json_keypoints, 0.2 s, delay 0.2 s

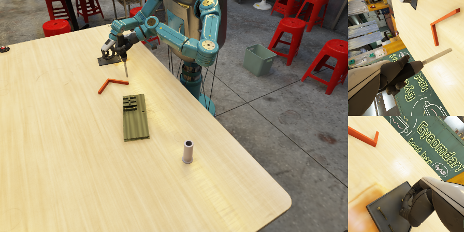R 532 -215 6, 3 1 -100, 99 13 3, 0, tips 18 39 106, 19 51 108, 6 44 66. L 597 232 276, 78 46 -43, -49 87 5, 0, tips 68 -95 78, 21 -31 72, 5 -29 62. Base. Camera 839 1182 833, -36 -61 -71, -87 50 1
{"right": {"points": [528.6, -215.5, 126.1, 522.5, -216.0, 5.9, 542.3, -213.5, 6.5], "thumb": [17.9, 38.7, 105.7], "index": [19.2, 51.2, 107.6], "middle": [6.2, 43.9, 65.6]}, "left": {"points": [504.4, 176.3, 327.5, 592.5, 240.7, 276.6, 602.4, 223.3, 275.6], "thumb": [67.6, -95.1, 78.2], "index": [20.8, -31.1, 72.0], "middle": [4.8, -29.4, 61.9]}, "base": [0.0, 0.0, 0.000]}

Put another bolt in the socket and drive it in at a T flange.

{"right": {"points": [528.4, -215.6, 137.2, 522.3, -216.2, 16.9, 542.1, -213.6, 17.6], "thumb": [17.9, 42.6, 104.6], "index": [20.2, 47.7, 105.6], "middle": [6.2, 44.8, 63.1]}, "left": {"points": [504.2, 176.2, 328.7, 592.1, 240.5, 277.2, 602.0, 223.1, 276.3], "thumb": [64.7, -95.6, 79.9], "index": [21.1, -31.4, 64.8], "middle": [5.3, -34.9, 57.4]}, "base": [0.1, 0.0, 0.000]}
